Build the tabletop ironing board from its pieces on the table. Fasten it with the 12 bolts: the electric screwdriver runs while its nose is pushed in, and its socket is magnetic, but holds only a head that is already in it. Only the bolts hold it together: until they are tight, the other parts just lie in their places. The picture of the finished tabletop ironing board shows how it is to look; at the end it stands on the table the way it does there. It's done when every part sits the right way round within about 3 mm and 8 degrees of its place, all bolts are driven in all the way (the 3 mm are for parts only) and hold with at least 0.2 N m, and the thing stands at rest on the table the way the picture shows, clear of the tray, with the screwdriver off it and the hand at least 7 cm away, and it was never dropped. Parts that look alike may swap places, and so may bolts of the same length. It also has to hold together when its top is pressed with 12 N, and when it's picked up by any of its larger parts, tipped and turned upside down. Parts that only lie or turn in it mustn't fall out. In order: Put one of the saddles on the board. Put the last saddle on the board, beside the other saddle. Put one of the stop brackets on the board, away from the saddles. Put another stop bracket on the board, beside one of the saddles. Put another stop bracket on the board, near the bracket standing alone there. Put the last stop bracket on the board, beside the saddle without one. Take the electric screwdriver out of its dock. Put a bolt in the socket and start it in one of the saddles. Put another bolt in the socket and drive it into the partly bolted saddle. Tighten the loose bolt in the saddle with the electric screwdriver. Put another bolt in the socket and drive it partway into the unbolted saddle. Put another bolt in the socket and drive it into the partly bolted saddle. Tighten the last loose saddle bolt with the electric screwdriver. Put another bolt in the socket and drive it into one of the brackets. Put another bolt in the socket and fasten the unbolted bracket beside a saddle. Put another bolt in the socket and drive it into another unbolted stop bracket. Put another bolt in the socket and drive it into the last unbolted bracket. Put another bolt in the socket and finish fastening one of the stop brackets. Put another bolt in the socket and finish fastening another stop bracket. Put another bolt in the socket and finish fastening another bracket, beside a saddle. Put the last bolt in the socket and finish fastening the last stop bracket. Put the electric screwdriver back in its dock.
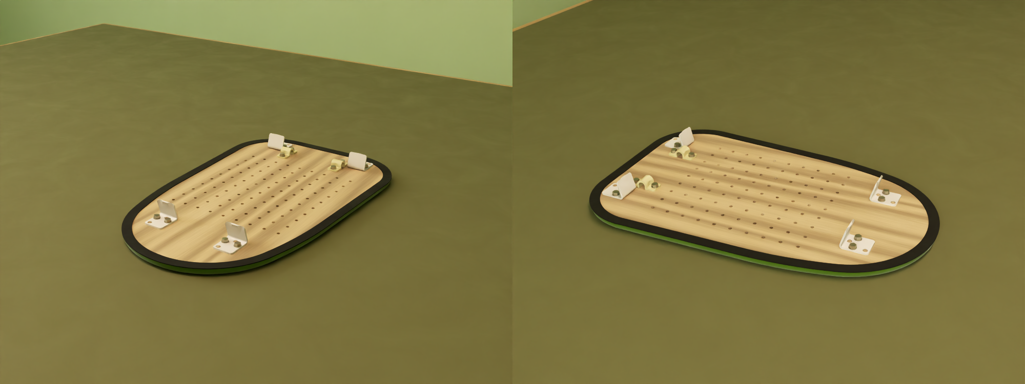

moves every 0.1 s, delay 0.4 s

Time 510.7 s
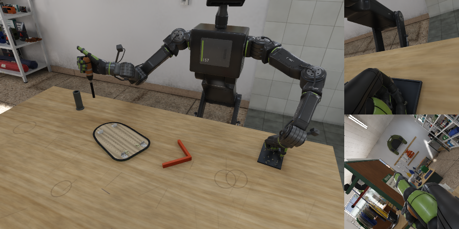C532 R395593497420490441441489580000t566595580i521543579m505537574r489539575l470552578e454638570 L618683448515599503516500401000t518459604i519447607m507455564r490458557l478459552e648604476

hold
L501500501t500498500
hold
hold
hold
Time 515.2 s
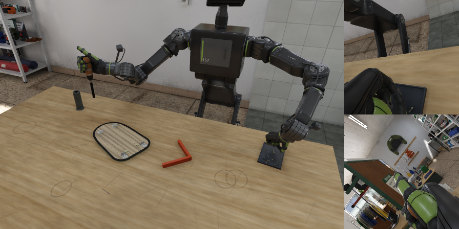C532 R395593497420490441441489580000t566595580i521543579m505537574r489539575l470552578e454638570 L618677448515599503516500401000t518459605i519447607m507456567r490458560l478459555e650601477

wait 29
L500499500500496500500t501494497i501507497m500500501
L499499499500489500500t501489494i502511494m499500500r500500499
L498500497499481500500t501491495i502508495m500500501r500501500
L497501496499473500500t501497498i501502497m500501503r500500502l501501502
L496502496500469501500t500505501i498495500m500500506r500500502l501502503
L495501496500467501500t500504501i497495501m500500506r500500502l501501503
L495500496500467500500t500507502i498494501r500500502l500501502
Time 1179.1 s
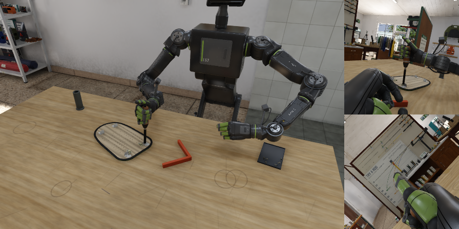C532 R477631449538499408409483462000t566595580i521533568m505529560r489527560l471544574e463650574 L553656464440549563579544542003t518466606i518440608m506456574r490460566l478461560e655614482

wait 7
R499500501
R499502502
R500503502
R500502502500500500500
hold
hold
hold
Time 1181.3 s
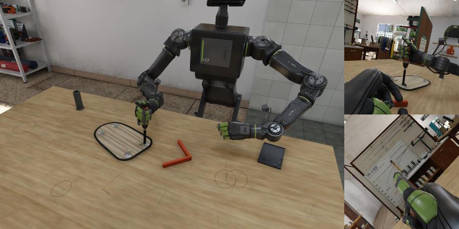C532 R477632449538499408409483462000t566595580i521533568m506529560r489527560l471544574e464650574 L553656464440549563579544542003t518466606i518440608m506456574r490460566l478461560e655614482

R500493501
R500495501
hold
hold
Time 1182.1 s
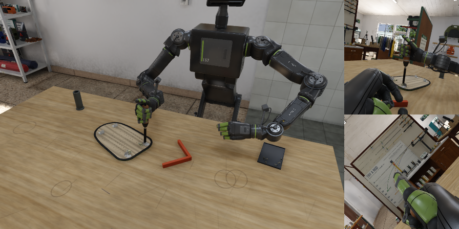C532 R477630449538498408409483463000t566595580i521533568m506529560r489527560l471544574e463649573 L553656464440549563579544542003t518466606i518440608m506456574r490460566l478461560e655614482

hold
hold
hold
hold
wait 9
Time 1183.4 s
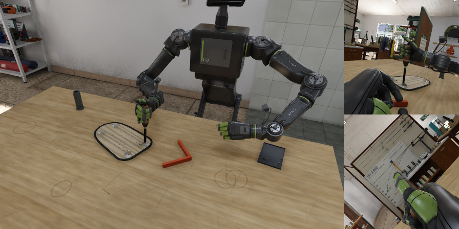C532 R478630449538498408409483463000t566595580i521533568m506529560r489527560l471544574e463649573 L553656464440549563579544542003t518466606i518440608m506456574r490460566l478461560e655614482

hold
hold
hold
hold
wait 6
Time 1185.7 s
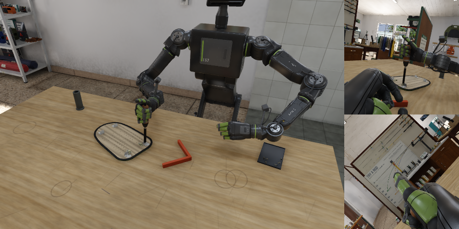C532 R478630449538498408409483463000t566595580i521533568m506529560r489527560l471544574e463649573 L553656464440549563579544542003t518466606i518440608m506456574r490460566l478461560e655614482

hold
hold
hold
hold
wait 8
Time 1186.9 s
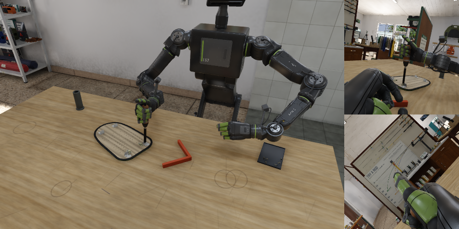C532 R478630449538498408409483463000t566595580i521533568m506529560r489527560l471544574e463649573 L553656464440549563579544542003t518466606i518440608m506456574r490460566l478461560e655614482

hold
hold
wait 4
R498499502
R497500502
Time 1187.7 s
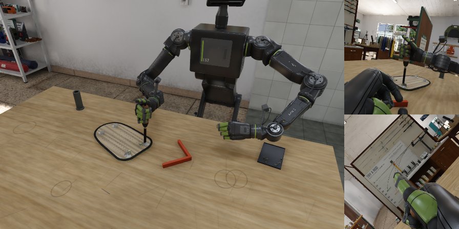C532 R478630449538498408409483463000t566595580i521533568m506529560r489527560l471544574e463649573 L553656464440549563579544542003t518466606i518440608m506456574r490460566l478461560e655614482

R498502501
R500502501500500500500
R501501501
hold
hold
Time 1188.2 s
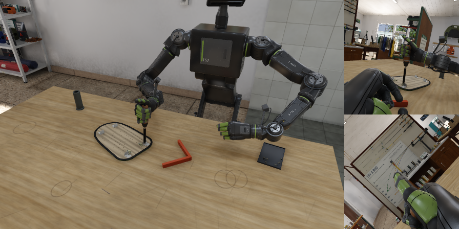C532 R477630449538498408409483463000t566595580i521533568m506529560r489527560l471544574e463649574 L553656464440549563579544542003t518466606i518440608m506456574r490460566l478461560e655614482

hold
hold
hold
hold
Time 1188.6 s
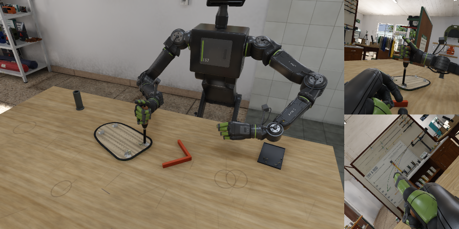C532 R477631449538498408409483463000t566595580i521533568m506529560r489527560l471544574e463650574 L553656464440549563579544542003t518466606i518440608m506456574r490460566l478461560e655614482

hold
hold
hold
hold
hold
R500499501
R500500502
hold
hold
R500499501
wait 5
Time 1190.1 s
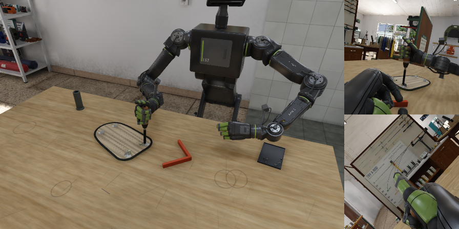C532 R477631449538498408409483463000t566595580i521533568m506529560r489527560l471544574e464650574 L553656464440549563579544542003t518466606i518440608m506456574r490460566l478461560e655614482

hold
hold
hold
hold
hold
R501500501
R501502502
R500502502
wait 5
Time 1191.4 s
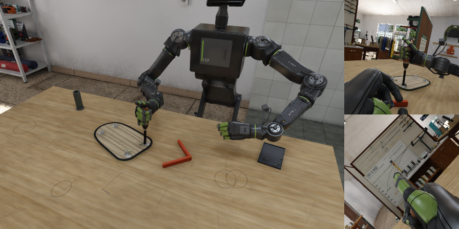C532 R477632449538498408409483463000t566595580i521533567m505529560r489527560l471544574e464651575 L553656464440549563579544542003t518466606i518440608m506456574r490460566l478461560e655614482

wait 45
R499500501 L503500500495504500500
R499502502500500499500 L507501500489508500500t500501500i500499500
R499505502499500499500 L512502499481514500500
R499507502 L517504499475520499500t500502500i500498500
R499508502499500499500 L519505499471524500500
R499508503 L520506500470526500500t500502500
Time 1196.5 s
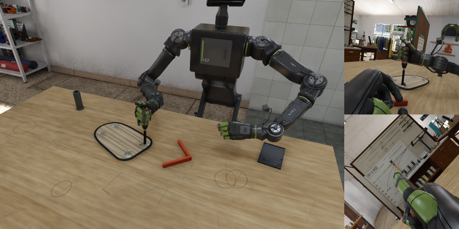C532 R477633449538497408409484463000t566595580i521533568m506529560r489527560l471544574e465651575 L555657463443553562581547534003t518466606i518440608m506456574r490460566l478461560e654613482

R499509503498500498500 L522506499470528500500
R498510503 L523505499471530501500i500499500
Rr500503496 L524506498472531501500t500501500
L526507496474532501500t500501500i499498500
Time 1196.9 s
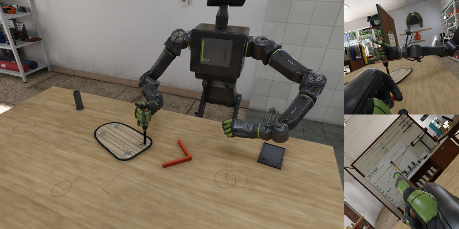C532 R477634450538496408409483463000t566595580i521533567m506529560r489527560l471544574e466652575 L563660462461577551584553485006t517468606i518438608m506456574r490460566l478461560e650610479

R498510501 L528507495476533501500t500501500
L529507495477535501500t500501500
Rl500499498 L529507495479536500500e497487497
L528506494481537499500
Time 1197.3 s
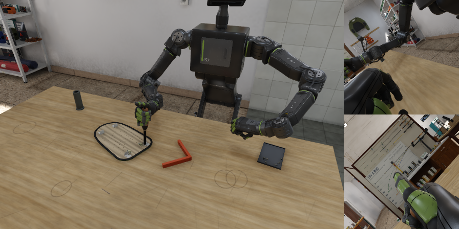C532 R477634450538496408409483463000t566595580i521533567m506529560r489527560l471544574e466653576 L575664460477593529562537431008t517469606i518437608m506456574r490460566l478461560e647606476

L528504492483538498500
R499510501 L529505490485539496500
L529504489487539495500
L528505490489540493500
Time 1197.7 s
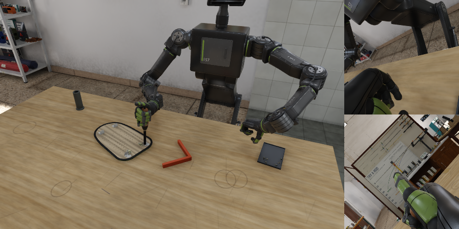C532 R477634450538496408409483463000t566595579i521533567m506529560r489527560l472544574e466652576 L589667456485599508516510402009t518470606i517436608m506456574r490460566l478461560e647601475

R499509501 L529504490492540491500
L530503489494540489500
R500509501 L530502489495538488500e502491500
L528502490496536487500
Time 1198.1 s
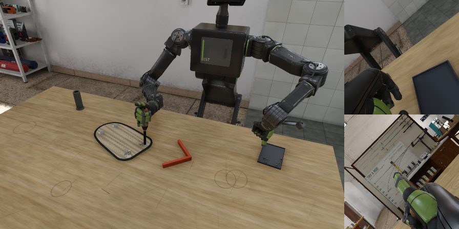C532 R477634450538496408409483463000t566595579i521533567m506529560r489527560l472544574e466652576 L602670451491599495459492409009t518470606i517436608m506456574r490460566l478461560e647598475

R499508501499500498500 L519508493498525490500
L509515497499512495500
L502513499
hold
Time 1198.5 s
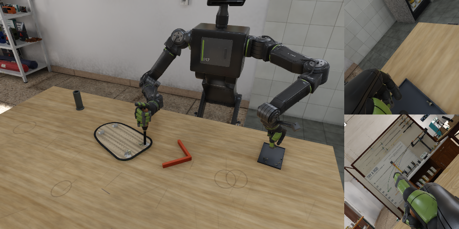C532 R477634450538497408409483463000t566595579i521533567m506529560r489527560l472544574e466653575 L615671445503599488416496446009t518470606i517436608m506456574r490460566l478461560e648595475

hold
hold
L499499501
hold
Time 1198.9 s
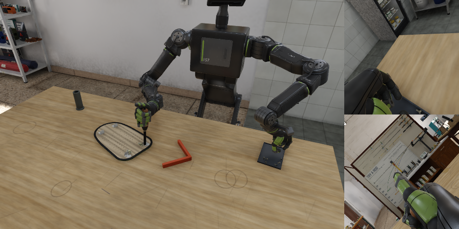C532 R477635450538497408409483463000t566595579i521533567m506529560r489527560l471544574e466652575 L618675444506599487411500455009t518470606i517436608m506456574r490460566l478461560e647596475

hold
hold
hold
R499507502i500501496r499503496
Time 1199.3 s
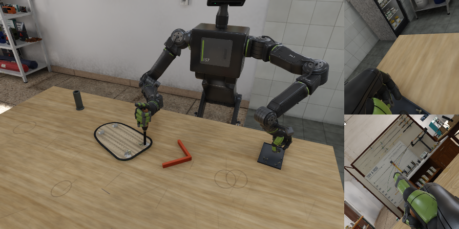C532 R477635450538497408409483463000t566595579i521533567m506529560r489527560l471544574e466653575 L618675444506599487411500455009t518470606i517436608m506456574r490460566l478461560e647596475

hold
hold
hold
hold
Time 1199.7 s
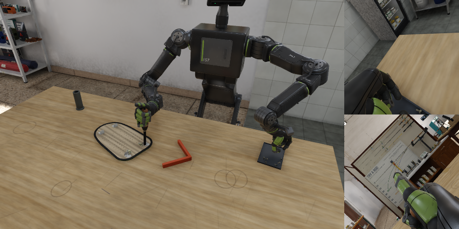C532 R477635450539497408409483462000t566595579i521533567m506529560r489527559l471544574e466653576 L618675444506599487411500455009t518470606i517436608m506456574r490460566l478461560e647596475

R500503501499500499500
R501498500501500499500
R500496500501501499500
R501497501
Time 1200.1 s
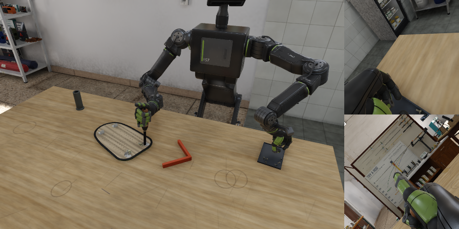C532 R477635450538497408409483463000t566595579i521533567m506529560r489527559l471544574e466653576 L618675444506599487411500455009t518470606i517436608m506456574r490460566l478461560e647596475

hold
hold
R500504504498500499500
R498512506495500498500
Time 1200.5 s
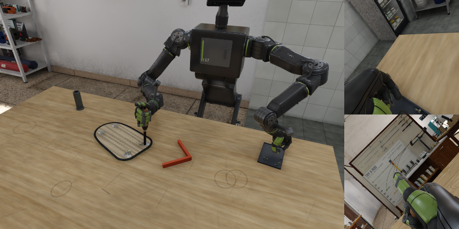C532 R477634449538498407409484463000t566595579i521532567m506529560r489527559l471544574e465651575 L618675444506599487411500455009t518470606i517436608m506456574r490460566l478461560e647596475

R499513505
R500510501500500498500
R499509498501501498500
R499507499
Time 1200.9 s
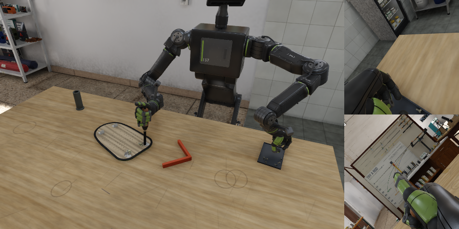C532 R477634450538494408409482463000t566595580i521532567m506529560r489527559l471544573e468654576 L618675444506599487411500455009t518470606i517436608m506456574r490460566l478461560e648596475

R499504499500500498500
R499501499501500498500
R500498499501501499500
R500496500
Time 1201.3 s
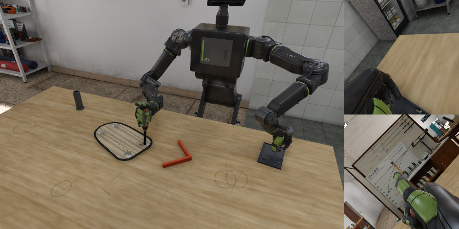C532 R477635450538497408409482463000t566595579i521532567m506529560r489527559l471544574e467653576 L618675444506599487411500455009t518470606i517436608m506456574r490460566l478461560e647596475

R500497501500500499500
hold
hold
hold
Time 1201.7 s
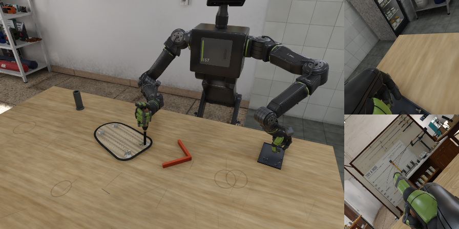C532 R477634449538499407409483463000t566595579i521532567m506529560r489527559l471544574e465651575 L618675444506599487411500455009t518470606i517436608m506456574r490460566l478461560e647596475

hold
hold
hold
hold
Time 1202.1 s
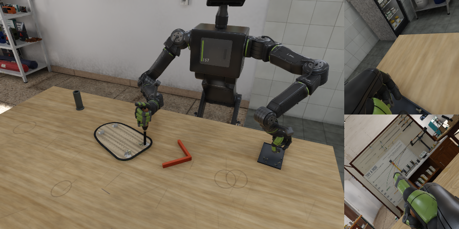C532 R477634449538498408409484463000t566595580i521532567m506529560r489527559l471544574e465651575 L618675444506599487411500455009t518470606i517436608m506456574r490460566l478461560e648596475

hold
hold
hold
hold
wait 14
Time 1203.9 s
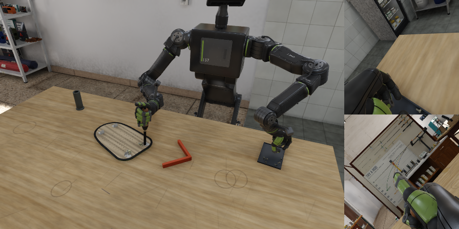C532 R477634449538498408409484463000t566595580i521532567m506529560r489527559l471544574e465651575 L618675444506599487411500455009t518470606i517436608m506456574r490460566l478461560e648596475

hold
hold
hold
hold
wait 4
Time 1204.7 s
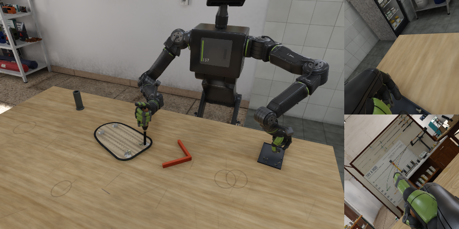C532 R477634449538498408409484463000t566595580i521532567m506529560r489527559l471544574e465651575 L618675444506599487411500455009t518470606i517436608m506456574r490460566l478461560e648596475

hold
hold
hold
hold
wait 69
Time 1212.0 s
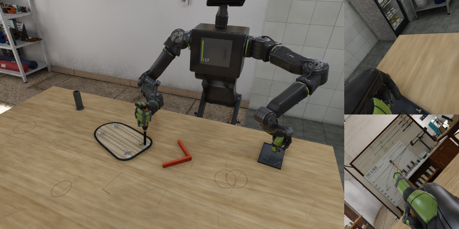C532 R477634449538498408409484463000t566595580i521532567m506529560r489527559l471544574e465651575 L618675444506599487411500455009t518470606i517436608m506456574r490460566l478461560e648596475

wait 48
L500499501
R504499501500500502500 L501504499500501500500
R510500501500500506500 L502512497500503500500
R514502501501500508500 L502514497500503500500
R515504501500500509500 L501512498
R516504501500500509500 L500508499
R517505502501500509500 L500504501
R516505502500499509500 L502501500
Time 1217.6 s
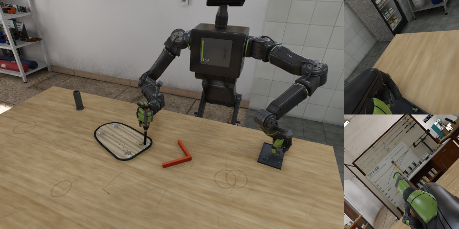C532 R480635449538501408410477462000t566595580i521532567m506529560r489527559l471544574e466652574 L618680443506599487409500458009t518470606i517436608m506456574r490460566l478461560e646598475

R515504502500499509500 L503500499
R512502502500500508500 L505500497
R509499501500500506500 L506500497
R505492501 L507500497
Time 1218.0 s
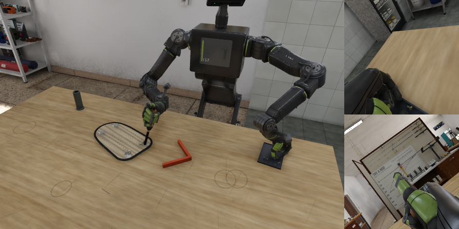C532 R487637449539507408415464461000t566595580i521532567m506529560r489527559l471544574e467653574 L618682442506599487409500458009t518470606i518436608m506456574r490460566l478461560e646599475

R502484501 L507500498
R499479501 L506499499
R498478501501500501500 L507499500
R499484501 L508500501
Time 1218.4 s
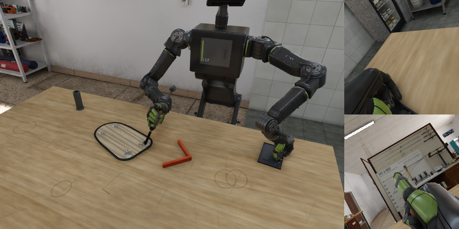C532 R491637449539510408418457461000t566595580i521532567m506529560r489527559l471544574e468653573 L621682440506599487409500458009t517470606i518436608m506456574r490460566l478461560e647599475

L507501502
L506499503
L505495503t500500502i500501500
L499492503500495499500t500500501
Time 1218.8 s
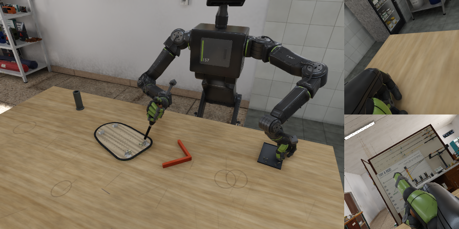C532 R491629449538511408419457461000t566595580i521532567m506529560r489527559l471544574e464649571 L624682440506599487409500458009t517470606i517436608m506456574r490460566l478461560e648599476

R499498501 L493490503500487500500t500498500i500502500
L488491503500478500500t500498499i500503499l501500499
L485493504500471500500t501495498i501505498m500500498r500500498l501500498
R500498501500500501500 L484495505500467500500t501493497i502507497m500500497r500500497l501500497
